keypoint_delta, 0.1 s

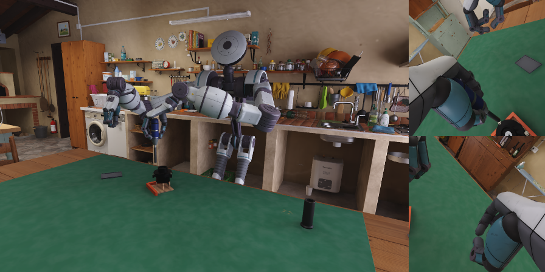R -474 226 1221, -1 100 0, -6 0 -100, 0, tips 24 46 134, 27 71 136, 8 54 93. L -238 247 1146, -3 100 -2, 96 4 28, 27, tips 21 -34 153, 33 -79 154, 9 -82 154. Base. Camera 531, 1 21 98, 100 -2 0

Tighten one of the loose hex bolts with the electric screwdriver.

R500499500500501501500501501t500500500i500500500m500500500 L505499510486499494514501512t502473491i498512496m499516494 B500500500
